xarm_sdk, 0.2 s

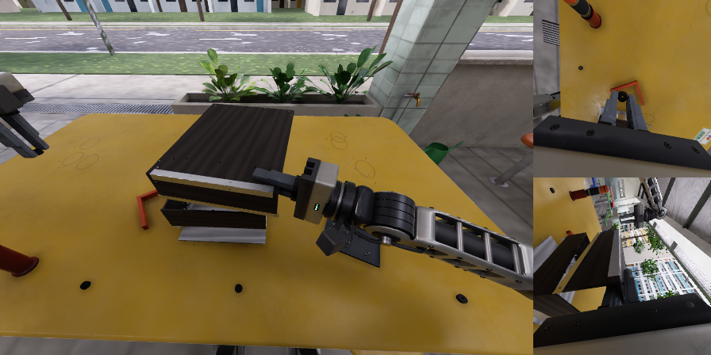R 348 11 252, 38 92 0, -6 2 100, 7. L 413 466 272, 0 0 -100, 100 0 0, 16. Base. Head 0 45. Camera 122 0 481, 71 0 -71, 0 -100 0
right.set_servo_cartesian([348.3, 10.8, 252.0, 89.8, 3.6, 157.6])
right.set_gripper_position(57)
left.set_servo_cartesian([413.0, 466.0, 271.7, 179.9, 0.1, 89.9])
left.set_gripper_position(127)
base.move(0.0, 0.0, 0.0)
head.move(0.0, 45.1)

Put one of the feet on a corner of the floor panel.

right.set_servo_cartesian([326.2, 27.7, 219.3, 89.6, 4.1, 162.4])
right.set_gripper_position(0)
left.set_servo_cartesian([412.9, 465.1, 271.7, 179.9, 0.1, 89.9])
left.set_gripper_position(95)
base.move(-0.2, 0.0, 0.0)
head.move(0.2, 45.1)
